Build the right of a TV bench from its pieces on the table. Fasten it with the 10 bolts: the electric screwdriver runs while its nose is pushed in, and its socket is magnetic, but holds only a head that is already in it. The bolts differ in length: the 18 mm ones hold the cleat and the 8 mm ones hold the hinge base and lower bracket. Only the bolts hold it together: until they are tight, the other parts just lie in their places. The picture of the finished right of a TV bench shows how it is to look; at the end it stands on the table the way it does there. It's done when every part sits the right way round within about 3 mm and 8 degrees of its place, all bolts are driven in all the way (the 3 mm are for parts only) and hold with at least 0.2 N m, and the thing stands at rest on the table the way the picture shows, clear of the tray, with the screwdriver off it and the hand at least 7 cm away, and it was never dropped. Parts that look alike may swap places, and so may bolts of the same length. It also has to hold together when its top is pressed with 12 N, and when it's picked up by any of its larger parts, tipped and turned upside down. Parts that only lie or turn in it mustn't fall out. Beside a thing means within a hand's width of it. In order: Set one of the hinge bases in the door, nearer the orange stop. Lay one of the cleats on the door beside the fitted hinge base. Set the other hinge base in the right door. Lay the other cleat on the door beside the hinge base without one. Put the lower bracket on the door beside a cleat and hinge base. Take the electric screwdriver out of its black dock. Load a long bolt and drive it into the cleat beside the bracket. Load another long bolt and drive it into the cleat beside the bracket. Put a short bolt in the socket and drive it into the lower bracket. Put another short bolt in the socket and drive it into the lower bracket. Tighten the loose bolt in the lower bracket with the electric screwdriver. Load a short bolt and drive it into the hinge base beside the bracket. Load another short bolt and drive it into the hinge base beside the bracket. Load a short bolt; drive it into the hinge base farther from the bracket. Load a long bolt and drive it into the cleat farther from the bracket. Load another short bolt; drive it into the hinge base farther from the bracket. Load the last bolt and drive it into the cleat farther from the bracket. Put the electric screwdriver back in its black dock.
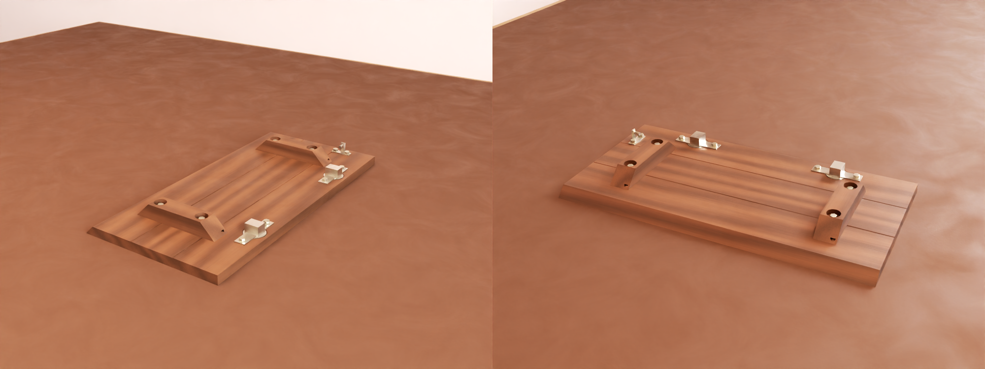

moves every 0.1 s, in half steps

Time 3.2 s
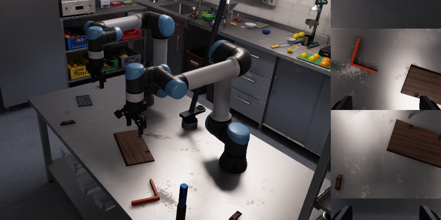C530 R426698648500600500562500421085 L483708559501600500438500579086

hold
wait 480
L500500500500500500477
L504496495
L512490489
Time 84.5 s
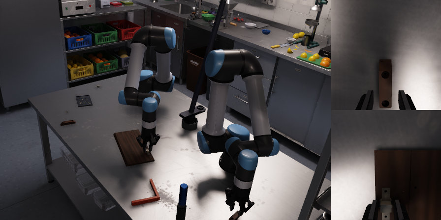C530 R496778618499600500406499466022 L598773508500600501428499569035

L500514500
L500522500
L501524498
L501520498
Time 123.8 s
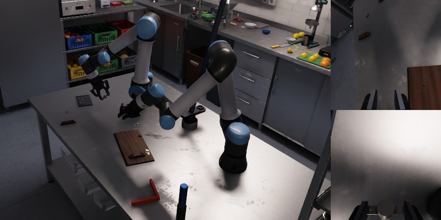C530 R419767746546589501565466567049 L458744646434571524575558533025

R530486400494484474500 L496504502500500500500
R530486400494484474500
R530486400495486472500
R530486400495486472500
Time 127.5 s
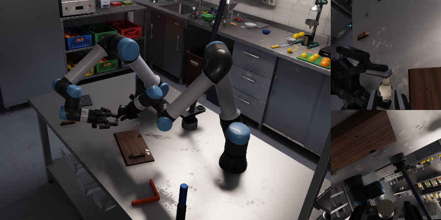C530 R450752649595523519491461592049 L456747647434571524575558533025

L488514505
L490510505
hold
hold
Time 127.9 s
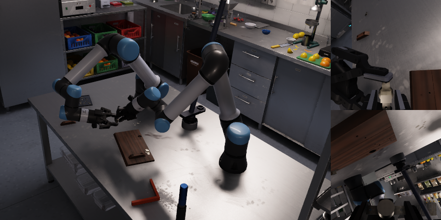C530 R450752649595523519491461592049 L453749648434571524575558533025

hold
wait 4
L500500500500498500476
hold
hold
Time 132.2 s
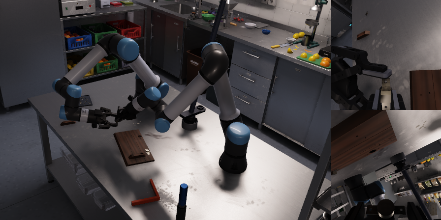C530 R450752649595523519491461592058 L453750648434571524574558533014

R479494497 L517512504496500486500
R461492496502500501500 L535524509494498474500
R449494495508502507500 L551536512488496461500
R441500507523508520500 L566544512483494452500
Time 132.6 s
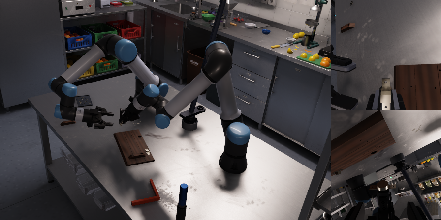C530 R442751648595525519493458591058 L460755650447583520583545532014

R436508522541514532476 L576548515480494443500
R434514531550522543500 L581550516480492441500
R435518533553528548500 L579550515481492442500
R433518538553532548500 L562548511484494454500
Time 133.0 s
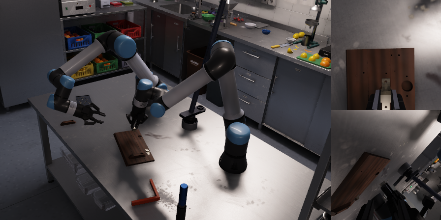C530 R428753654587546517522432570034 L477766653485599505594512533014

R432518539552536547500 L540546508488496468500
R432518537548540549500 L519536506496498483500
R431518538546544550500 L507526501500500494500
R432518537544548551500 L500514500
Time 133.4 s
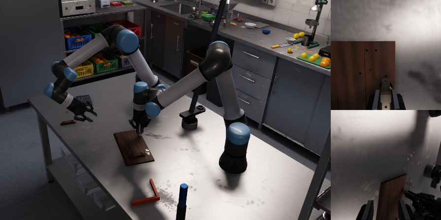C530 R413757662572568514562428530034 L483774655500600500594500534014

R432518537541552548500
R432518537536556547500
R431518538531558547500
R432518537526560546500
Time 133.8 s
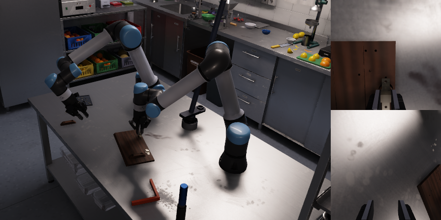C530 R400761669554584510584448487034 L483775655500600500594500534014

R431518538523564546500
R432516537518566544500
R432514537513566543500
R431516538509568542500
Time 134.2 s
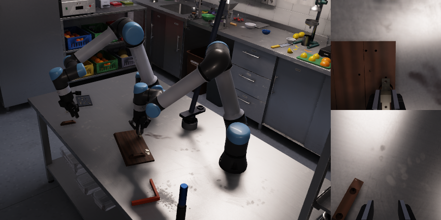C530 R382765678524597503574484435034 L483775655500600500594500534014

R435518536506566539500
R448522530502552531500
R463530521499538523500
R482530508498520514500
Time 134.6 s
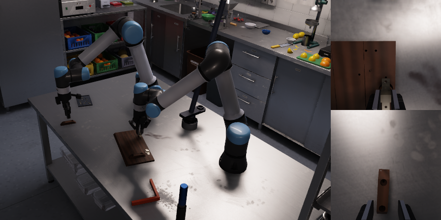C530 R371770684503600500545498411034 L483775655500600500594500534014

R495526503
R500516500
hold
hold
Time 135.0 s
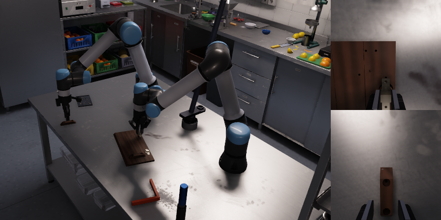C530 R370773684500600499542499409034 L483775655500600500594500534014

hold
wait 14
L500502500
L500504500
hold
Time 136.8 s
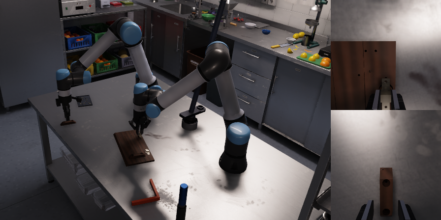C530 R370773684500600499542499409034 L483775655500600500594500534014

L500502500
L500502500
L500504500
hold
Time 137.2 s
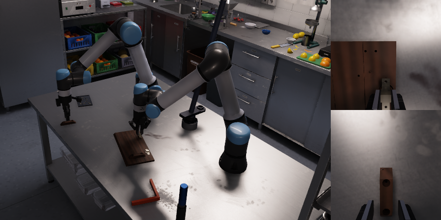C530 R370773684500600499542499409034 L483776655500600500594500534014

L501502498
L500502500
L500504500
hold
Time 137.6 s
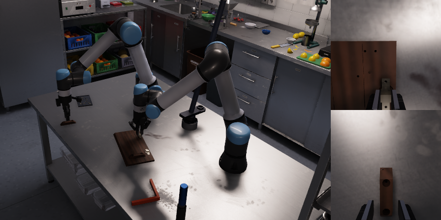C530 R370773684500600499542499409034 L483776655500600500594500534014

L500502500
L500504500
L500506500
L500504500
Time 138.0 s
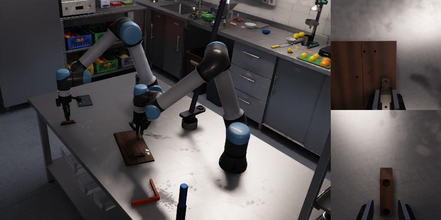C530 R370773684500600499542499409034 L483777655500600500594500534014

L500504500
hold
L500502500
L500502500
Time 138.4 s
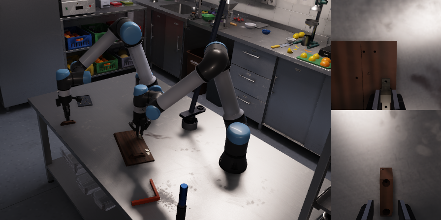C530 R370773684500600499542499409034 L483778655500600500594500534014

L500504500
hold
L500500500
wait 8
L500500500500500500515
L500500500500500500508
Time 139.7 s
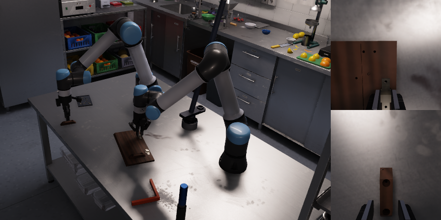C530 R370773684500600499542499409034 L483778655500600500594500534022

hold
hold
hold
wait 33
R500502500500500500503
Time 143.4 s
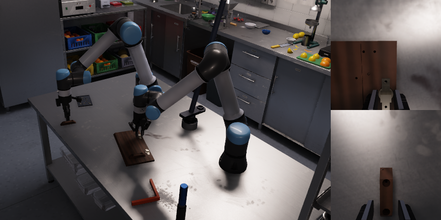C530 R370773684500600499542499409034 L483778655500600500594500534022

R502510501500500500503
R503520500500500500496
R503524500
R501522498
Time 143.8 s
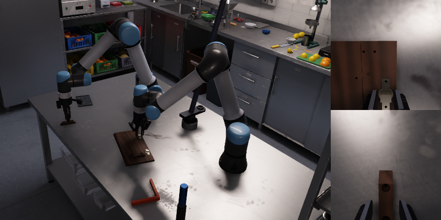C530 R370777684500600499542499409037 L483778655500600500594500534022

R500518500
R500516500502500501504
hold
hold
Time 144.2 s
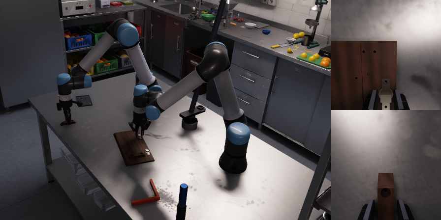C530 R370780684500600500542500409031 L483778655500600500594500534022

hold
R500500500
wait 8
R500500500500500500469
hold
hold
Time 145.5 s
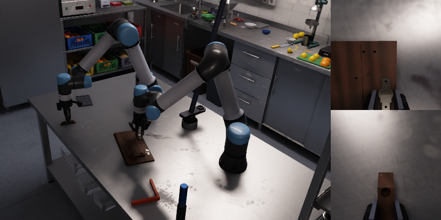C530 R370780684500600500542500409020 L483778655500600500594500534022

hold
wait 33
R500496500 L500496500
R500484500 L500488500
R507472498 L500476500
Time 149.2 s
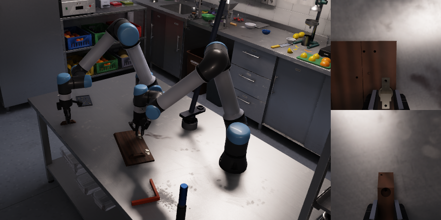C530 R370779684500600500542500409019 L483777655500600500594500534022

R526468491 L501460496
R551472483 L506454481
R575484477501502498500 L516462453
R590494472 L526472427
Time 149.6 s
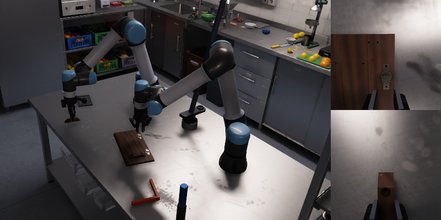C530 R381773681500600500542500409019 L485768650500600500594500534022

R598496468498502499500 L529478411
R597496467498504499500 L531480408
R595496468 L532482407
R598496468500502500500 L532480404
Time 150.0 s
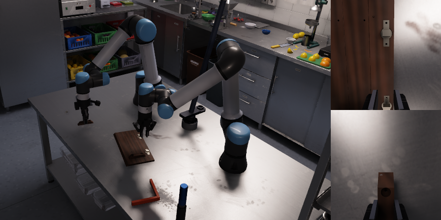C530 R402772674500600500540500408019 L492764630499600501594500534022

R597496470500502500500 L532480404
R595496468 L532480404
R598496468500502497500 L532482404
R598496468 L532482404
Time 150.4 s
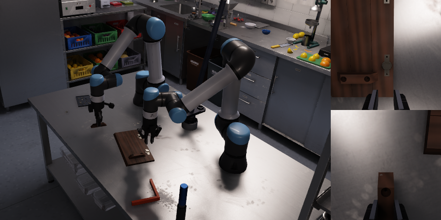C530 R423772668499600500538501408019 L499759610499600501594500534022

R598496468498502499500 L532480404
R595496468500504500500 L532480407
R595496468 L531480405
R595496468498502499500 L531480405497500497500
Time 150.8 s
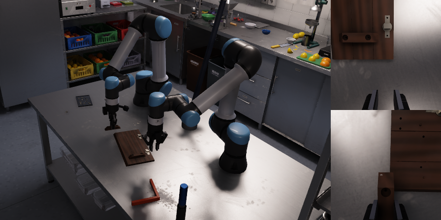C530 R445771661499600501536501407019 L506755589499600501594500534022

R594496470 L530480407
R587500472498502499500 L530482410
R564514478 L525484421
R539524486 L521486436
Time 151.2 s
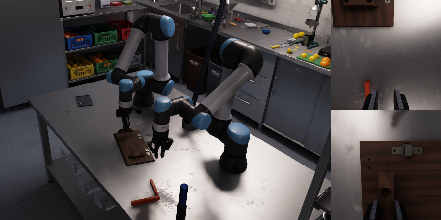C530 R463771655499600500535501406019 L513751570500600501594500534022

R515524495 L514492456
R503520500 L508496475
L503498490
hold
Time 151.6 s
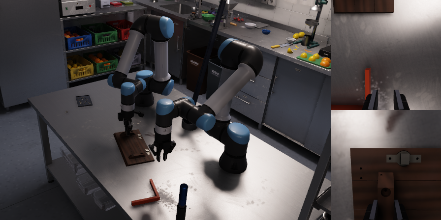C530 R465775655500600500535500406019 L515750564500600500594500534022

hold
hold
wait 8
R500502500
hold
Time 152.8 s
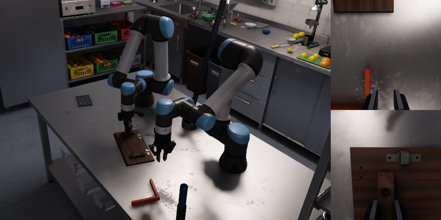C530 R465775655499600500535500406019 L515750564500600500594500534022

R500502500
R500502500
R500504500
hold
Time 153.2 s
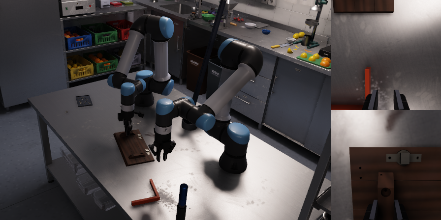C530 R465776655499600500535500406019 L515750564500600500594500534022

R500502500
R500502500
R500504500
R500504500
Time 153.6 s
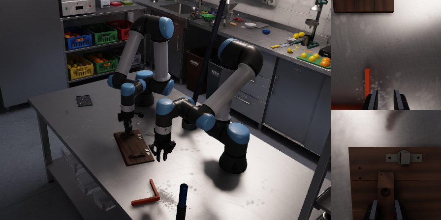C530 R465777655499600500535500406019 L515750564500600500594500534022

hold
R500502500
hold
R500504500
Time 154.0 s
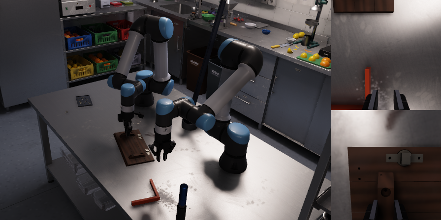C530 R465777655500600500535500406019 L515750564500600500594500534022

hold
R500502500
R500500500
hold
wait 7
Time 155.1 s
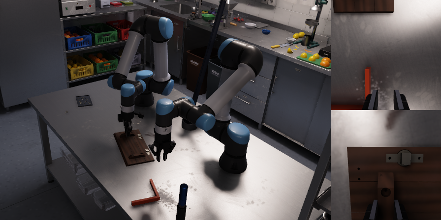C530 R465778655499600500535500406019 L515750564500600500594500534022

R500500500500500500515
R500500500500500500508
hold
hold
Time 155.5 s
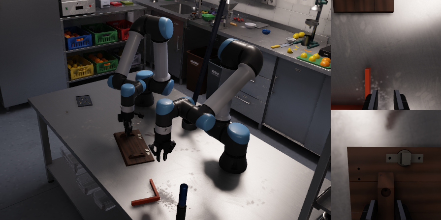C530 R465778655499600500535500406026 L515750564500600500594500534022

hold
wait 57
R500496500
R500486500
R499472502
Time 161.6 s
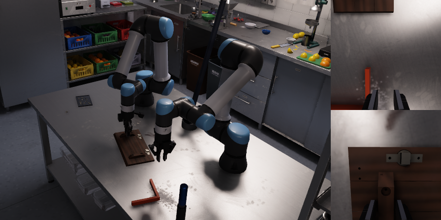C530 R465776655499600500535500406028 L515750564500600500594500534022

R496458502
R477460512500502500500
R448476530501506498500
R428492544501510496505
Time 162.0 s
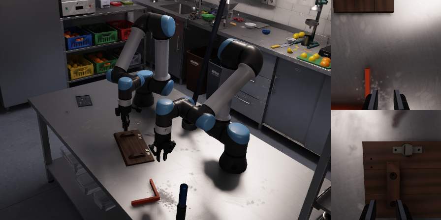C530 R459769658500600500533500406027 L515750564500600500594500534022

R417498550500512497500
R412500551501512498500
R409500554501510498500
R412500554501510498500
